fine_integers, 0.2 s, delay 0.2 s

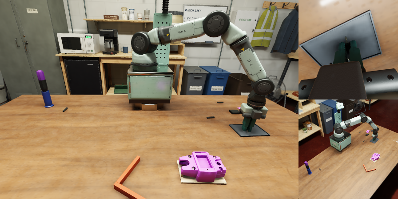R 297 470 775, -1 0 -100, -22 -97 0, 11. Camera 877 -56 1187, -91 6 -41, 5 100 3
29700,47007,77512,-31200,3526,111,1109

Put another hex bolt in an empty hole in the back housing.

29538,47233,77515,-31199,3522,111,1108
